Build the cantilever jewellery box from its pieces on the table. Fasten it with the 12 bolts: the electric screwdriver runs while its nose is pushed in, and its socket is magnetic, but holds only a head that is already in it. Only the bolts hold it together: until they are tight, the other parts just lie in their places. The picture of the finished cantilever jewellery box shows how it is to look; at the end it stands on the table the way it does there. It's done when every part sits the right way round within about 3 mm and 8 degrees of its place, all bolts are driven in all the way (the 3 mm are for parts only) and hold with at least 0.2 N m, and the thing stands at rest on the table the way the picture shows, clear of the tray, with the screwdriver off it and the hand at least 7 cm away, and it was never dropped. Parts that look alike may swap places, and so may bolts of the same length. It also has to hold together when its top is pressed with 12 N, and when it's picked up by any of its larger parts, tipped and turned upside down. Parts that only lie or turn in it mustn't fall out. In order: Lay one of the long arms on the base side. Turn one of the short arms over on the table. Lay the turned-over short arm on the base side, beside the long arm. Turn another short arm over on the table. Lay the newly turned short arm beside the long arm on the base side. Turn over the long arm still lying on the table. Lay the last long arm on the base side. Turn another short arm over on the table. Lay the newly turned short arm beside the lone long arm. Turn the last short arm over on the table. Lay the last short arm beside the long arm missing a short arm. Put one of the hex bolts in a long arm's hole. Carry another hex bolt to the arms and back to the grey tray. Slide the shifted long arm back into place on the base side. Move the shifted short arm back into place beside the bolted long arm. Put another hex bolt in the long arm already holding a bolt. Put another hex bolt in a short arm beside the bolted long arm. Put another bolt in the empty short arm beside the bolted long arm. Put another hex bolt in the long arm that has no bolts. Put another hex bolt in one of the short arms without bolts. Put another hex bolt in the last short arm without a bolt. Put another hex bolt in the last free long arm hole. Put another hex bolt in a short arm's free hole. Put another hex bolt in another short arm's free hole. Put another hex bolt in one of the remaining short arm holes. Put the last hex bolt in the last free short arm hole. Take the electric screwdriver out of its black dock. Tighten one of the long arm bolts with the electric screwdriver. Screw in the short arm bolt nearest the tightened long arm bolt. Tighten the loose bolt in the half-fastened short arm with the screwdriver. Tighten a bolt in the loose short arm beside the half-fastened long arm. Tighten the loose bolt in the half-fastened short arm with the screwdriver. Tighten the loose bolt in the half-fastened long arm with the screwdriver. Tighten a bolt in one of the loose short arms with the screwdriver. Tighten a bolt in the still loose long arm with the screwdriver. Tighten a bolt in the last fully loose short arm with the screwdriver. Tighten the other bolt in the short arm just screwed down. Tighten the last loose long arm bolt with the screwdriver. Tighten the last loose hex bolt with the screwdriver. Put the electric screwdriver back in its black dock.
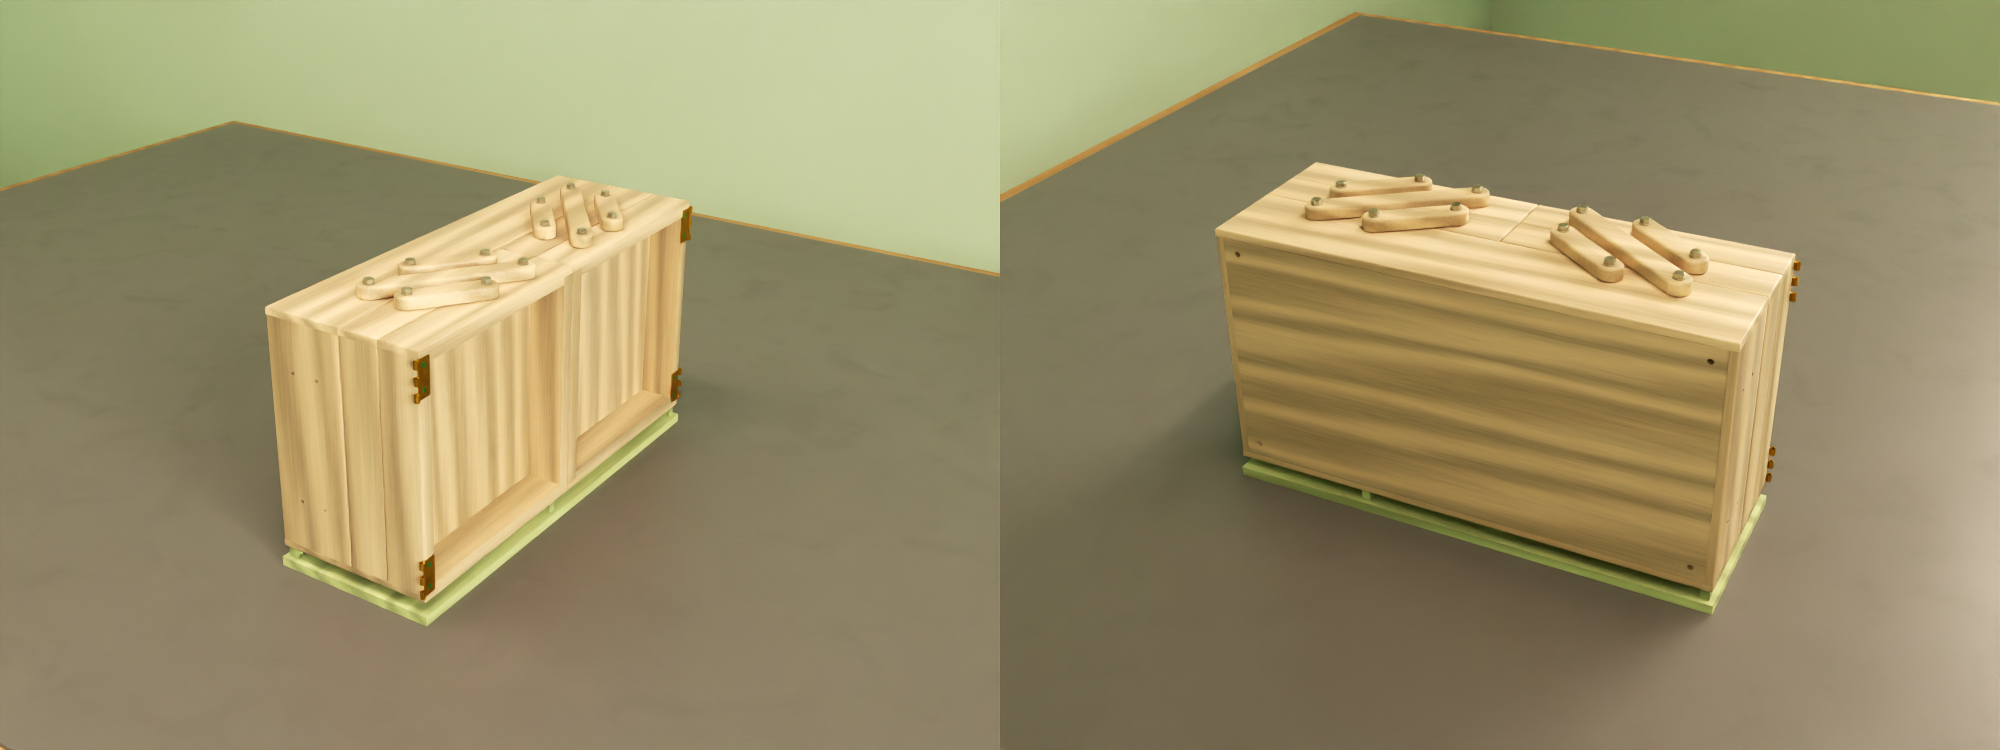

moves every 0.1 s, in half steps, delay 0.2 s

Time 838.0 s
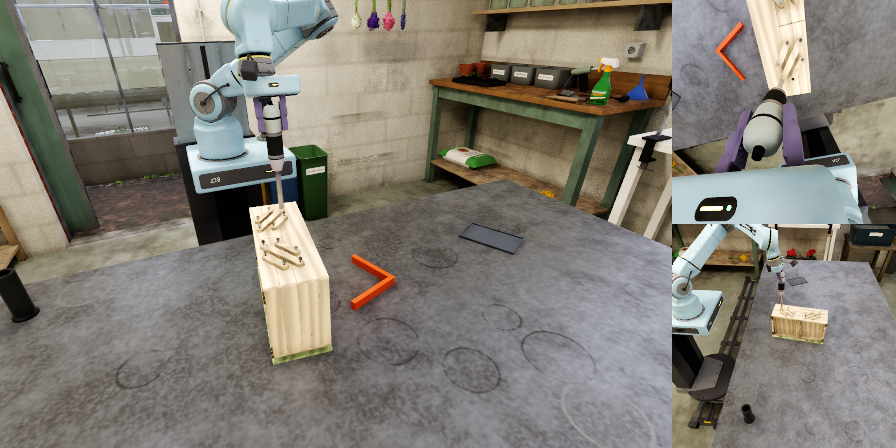C529 R465545424508596475404500471032e488493514

hold
hold
hold
hold
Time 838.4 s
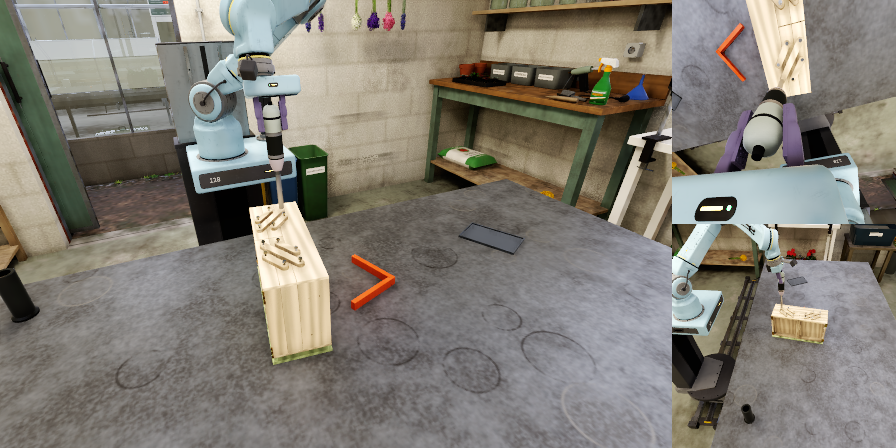C529 R465545424508596475404500472032e480483515

hold
hold
hold
hold
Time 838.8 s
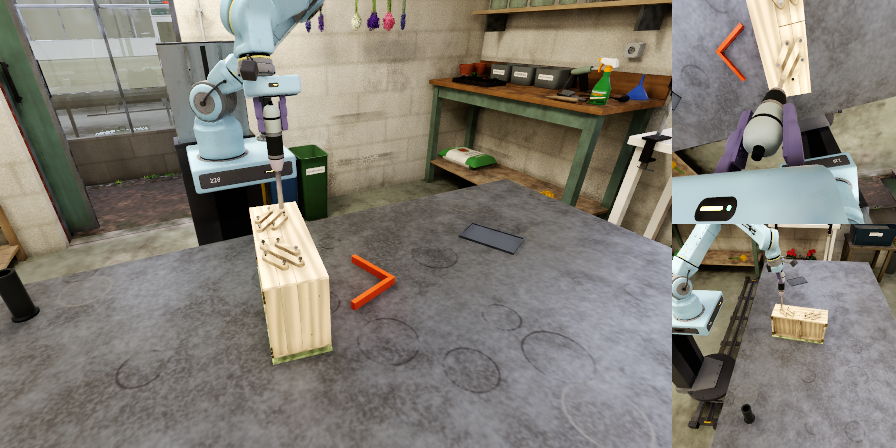C529 R465545424508596475404500472032e480483515

hold
hold
hold
hold
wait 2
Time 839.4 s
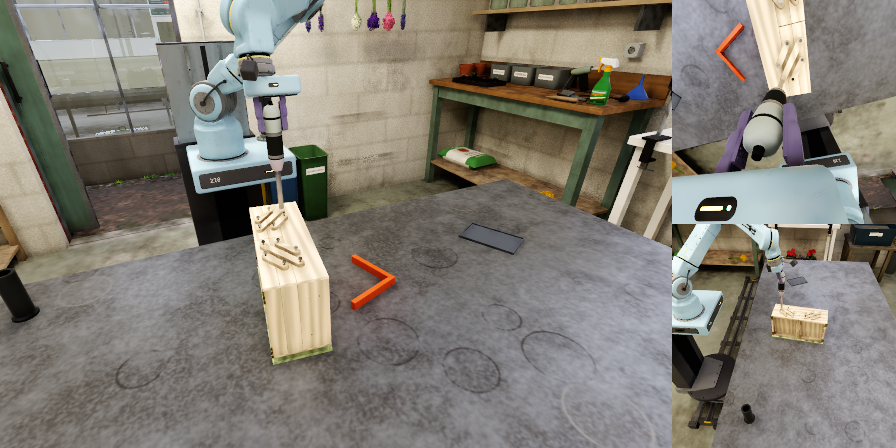C529 R465545424508596475404500472032e480483515

hold
hold
hold
hold
hold
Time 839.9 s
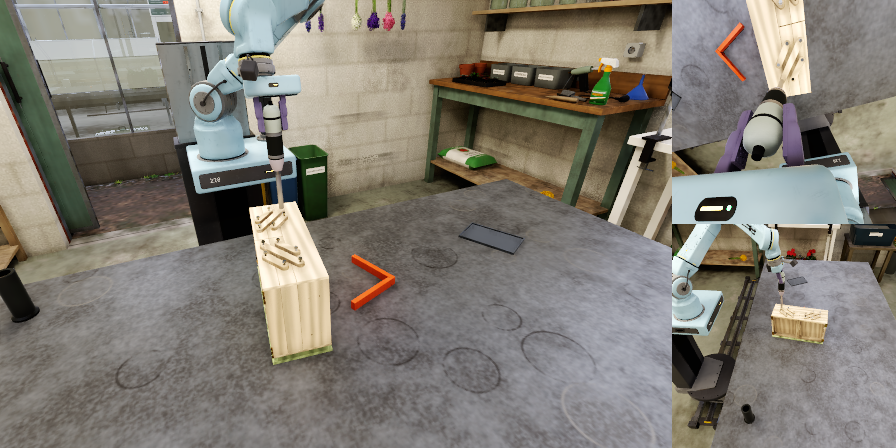C529 R465545424508596475404500472032e480483515

hold
hold
hold
hold
hold
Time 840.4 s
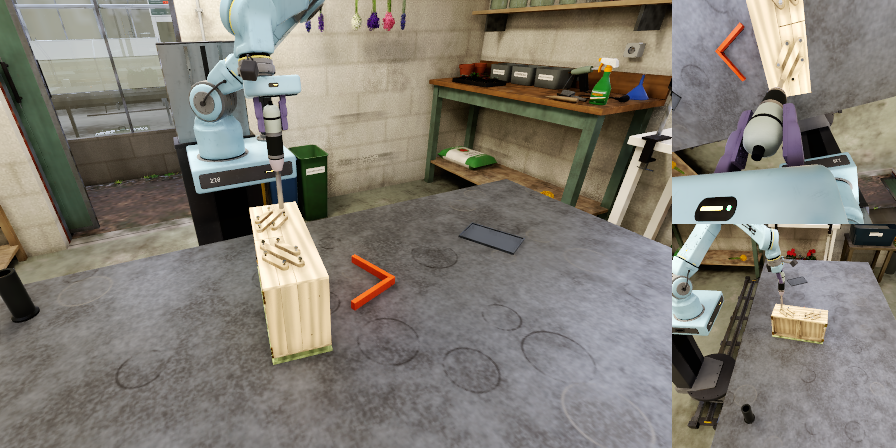C529 R465545424508596475404500472032e480483515

hold
hold
hold
hold
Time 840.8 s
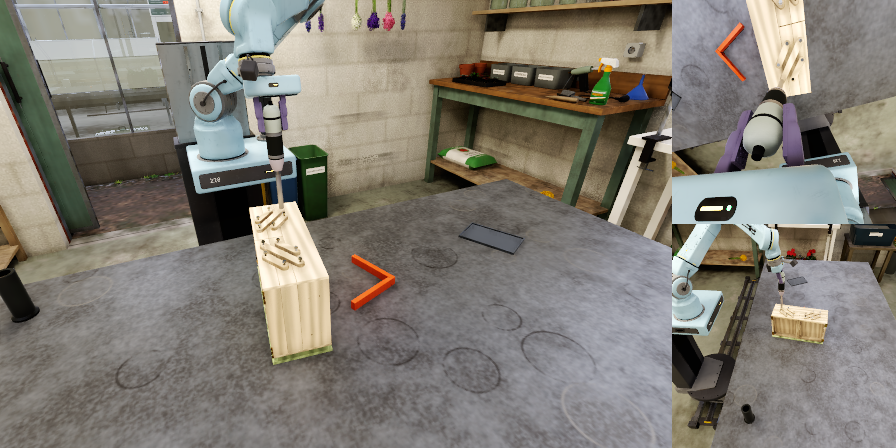C529 R465545424508596475404500472032e480483515

hold
hold
hold
hold
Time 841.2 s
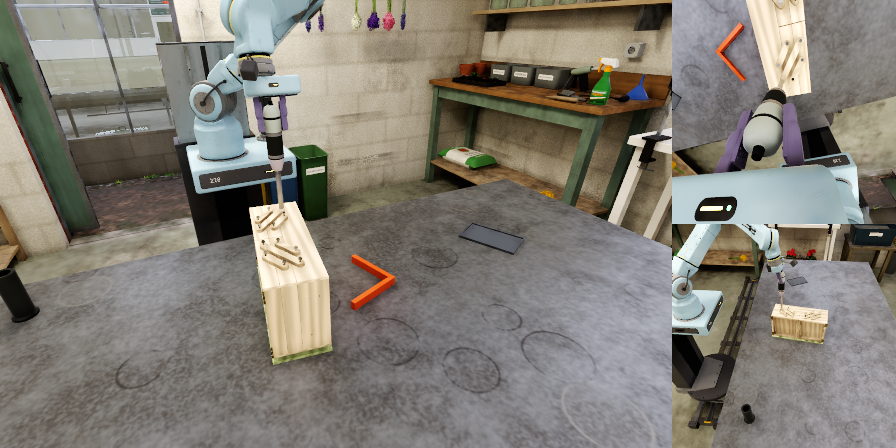C529 R465545424508596475404500472032e480483515

hold
hold
hold
hold
hold
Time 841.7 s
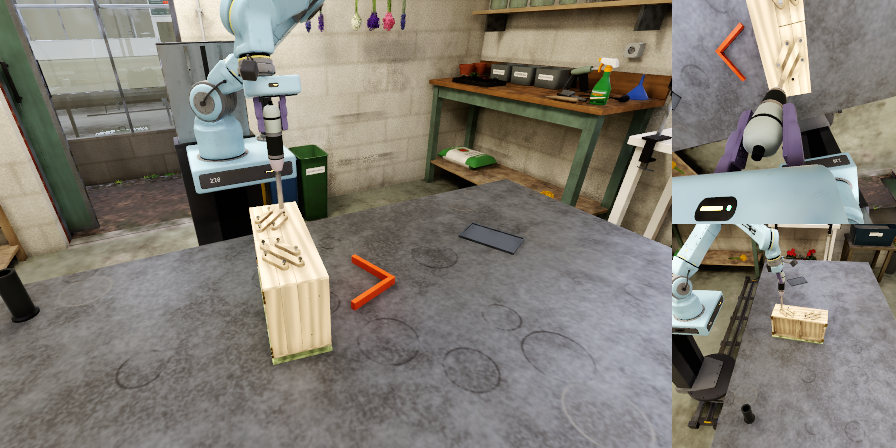C529 R465545424508596475404500472032e480483515

R502510501
R503502499
R501492498
R500490500
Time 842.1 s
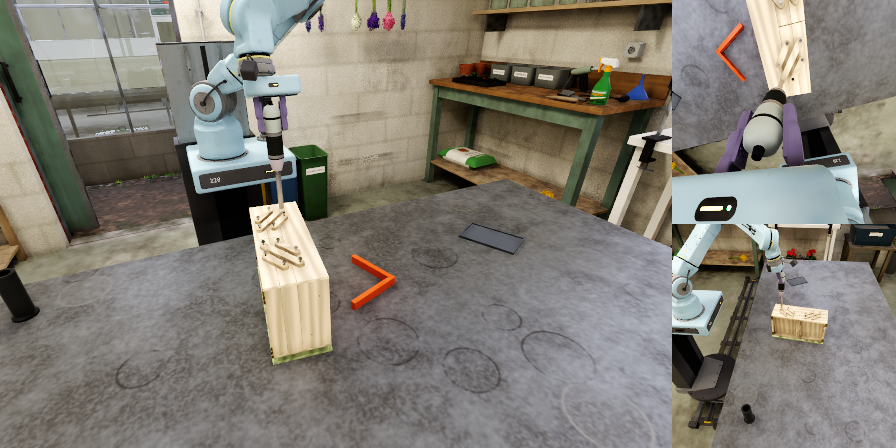C529 R465545424508596475404500472032e480483515

R500490500
R500488500
R500490500
hold
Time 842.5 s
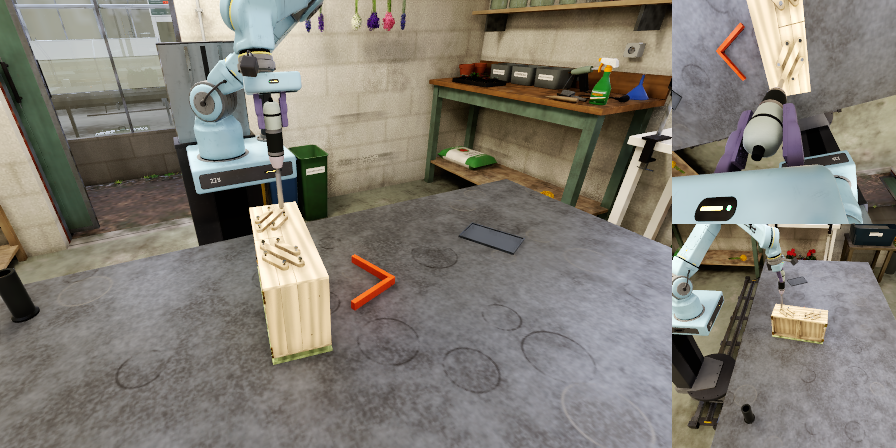C529 R465543423507597475404500472032e480482515

hold
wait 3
R494492499
R486486497
R476488494
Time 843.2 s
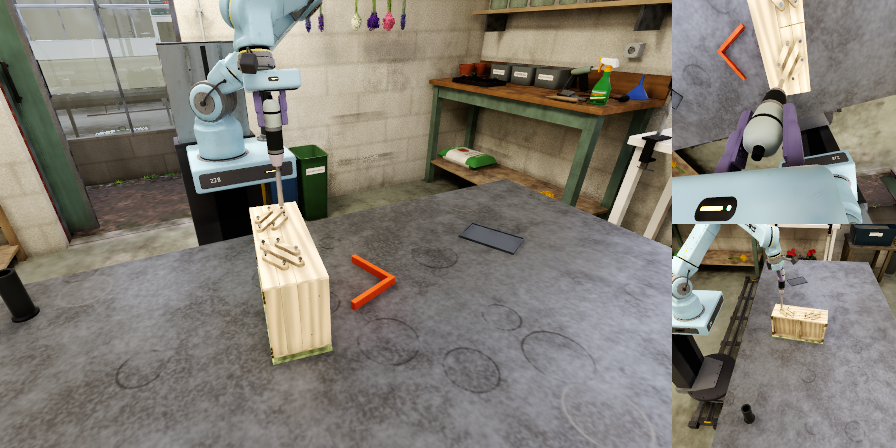C529 R465542423507597475404500472032e479481515

R471496492
R475498492
R484498496
R492498498
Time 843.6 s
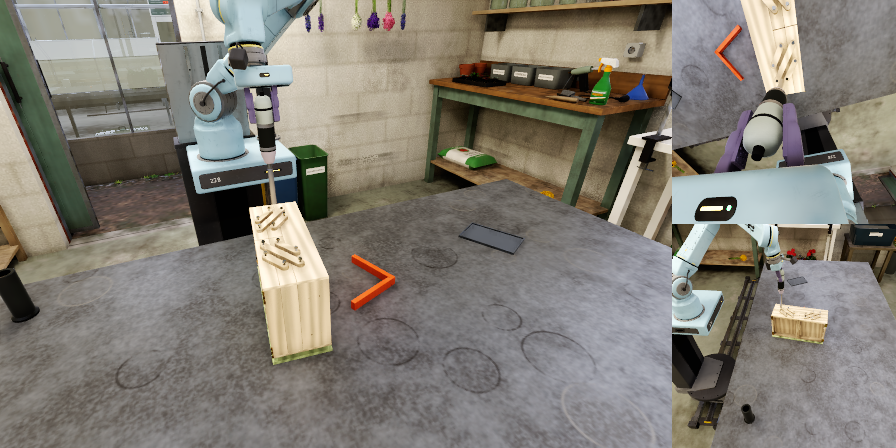C529 R460541422507597475404500472032e477480513

hold
R500498500
hold
hold
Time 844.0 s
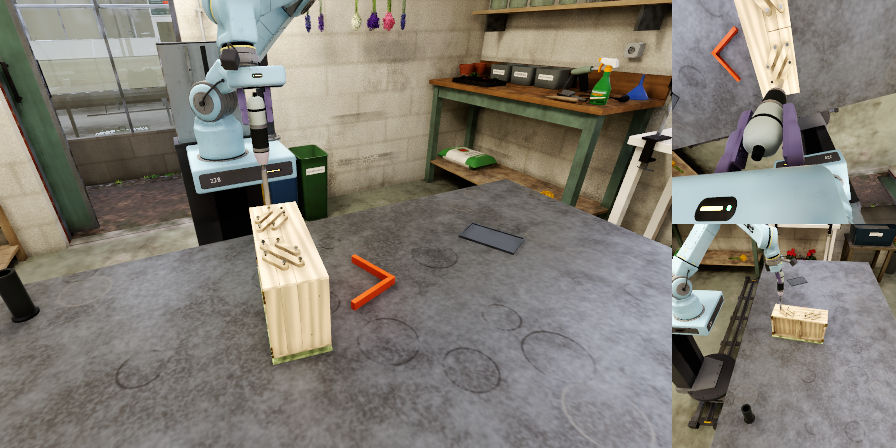C529 R459541421507597475404500472032e476479512

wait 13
R500502500
R500506500
R500508500
R500504500
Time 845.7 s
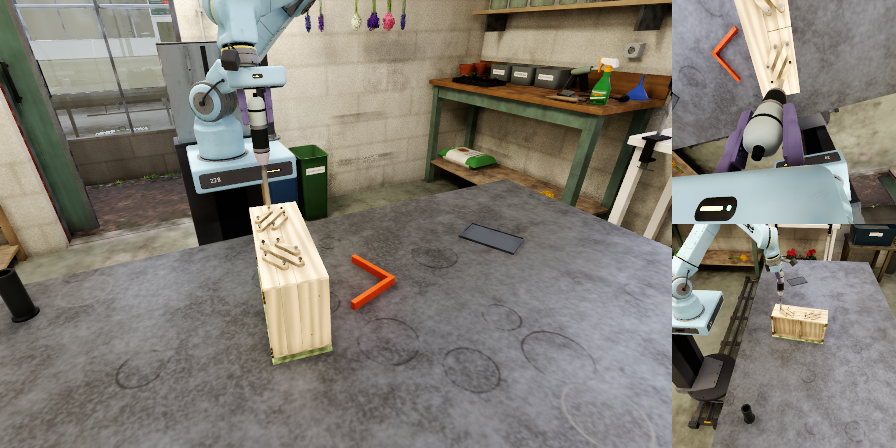C529 R459542421507597475404500472032e477480512

R500504500
R500506500
R500508500
R500508500
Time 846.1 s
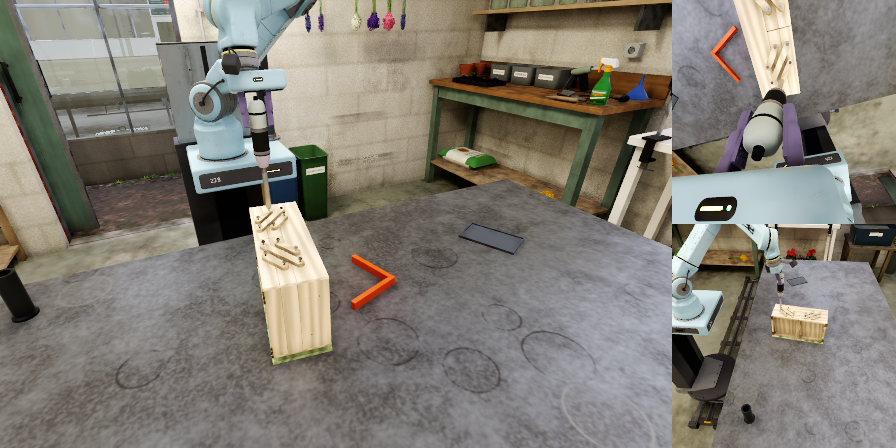C529 R459542421508597475404500472032e477480512

R500508500
R500508500
R500508500
R500508500
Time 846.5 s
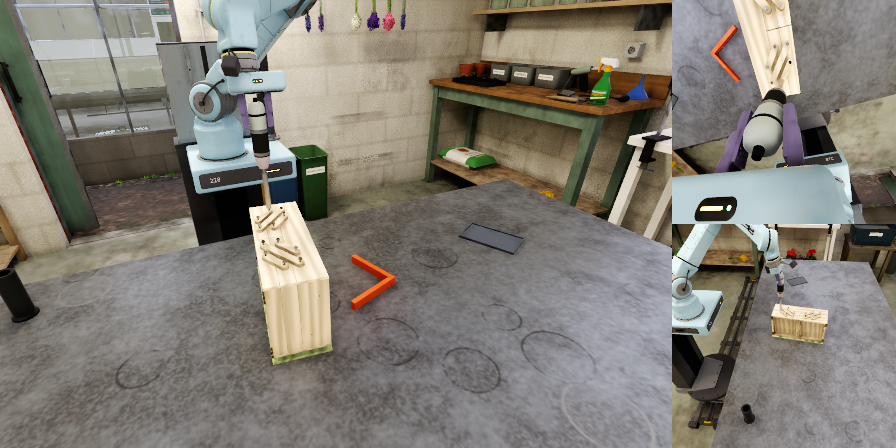C529 R459543422508597475404500472032e477480512

R500508500
R502510501
hold
hold
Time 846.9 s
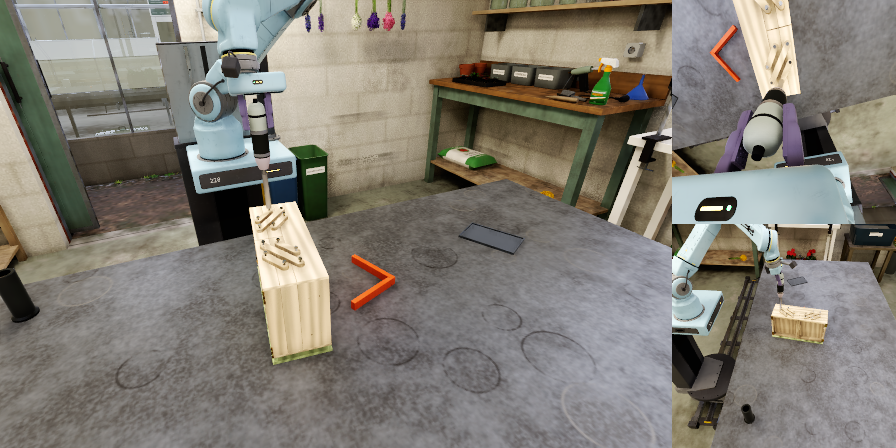C529 R459544422508596475404500472032e477480512

R500510500
hold
R502510501
R503510499
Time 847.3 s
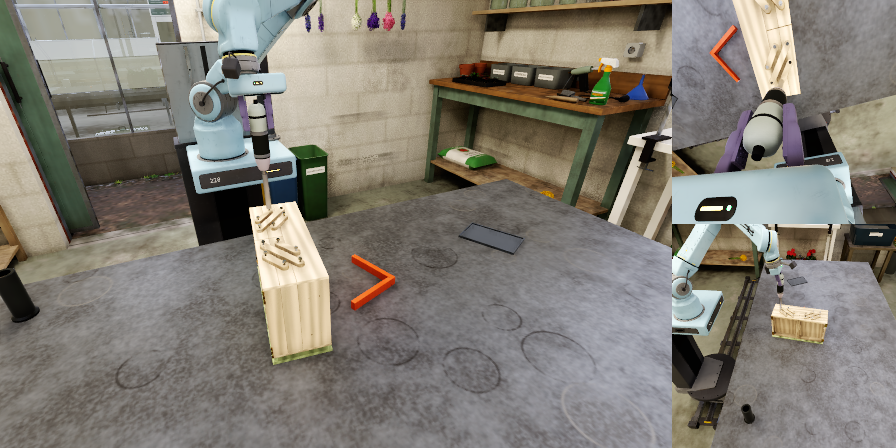C529 R458544422508596475404501472032e477480512

hold
hold
R500512500
hold
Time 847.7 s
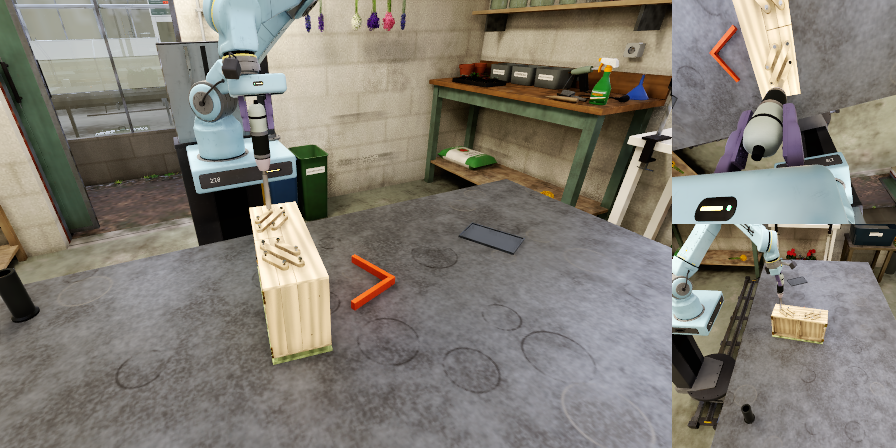C529 R459544422508596475404500472032e477481512

hold
R503510499
hold
hold
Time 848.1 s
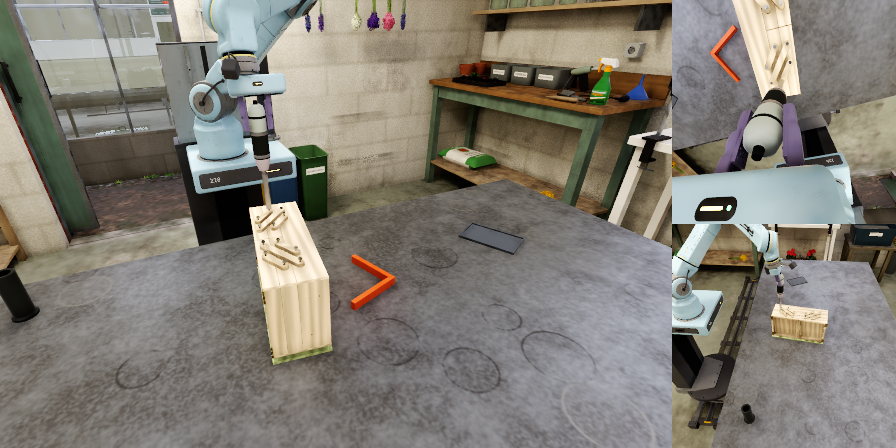C529 R458544422508596475404501472032e477480512

hold
R502512501
hold
hold
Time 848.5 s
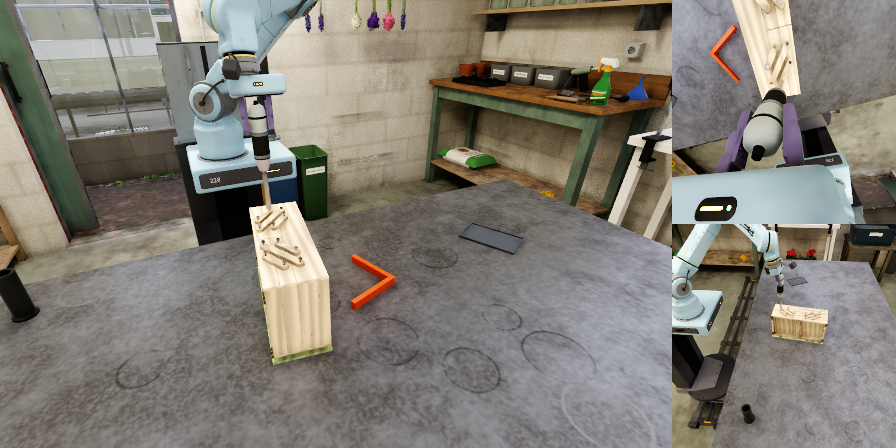C529 R458544422508596475404501472032e477481512

hold
hold
hold
hold
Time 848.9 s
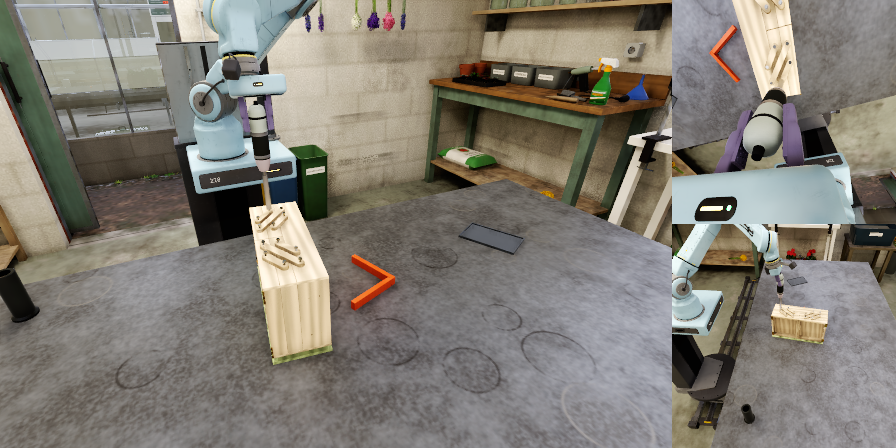C529 R458544422508596475404500472032e477481512

hold
hold
hold
R501512498
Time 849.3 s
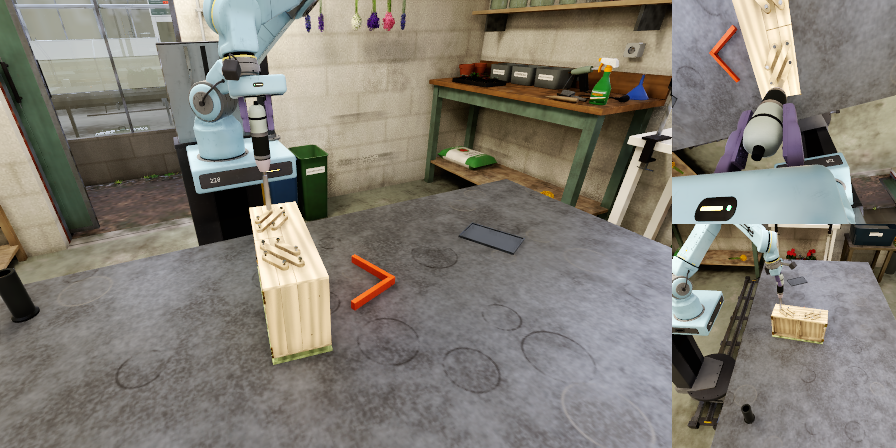C529 R458545422508596475404500472032e477481512

hold
hold
hold
hold
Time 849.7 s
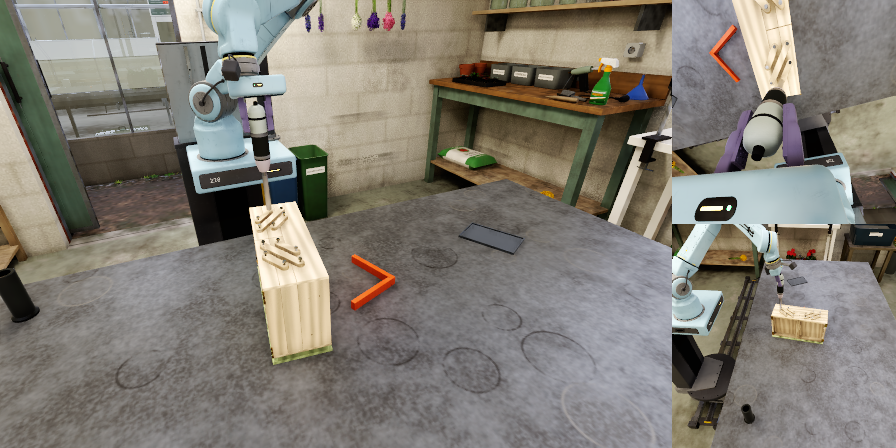C529 R458545422508596475404501472032e477481511

hold
hold
hold
hold
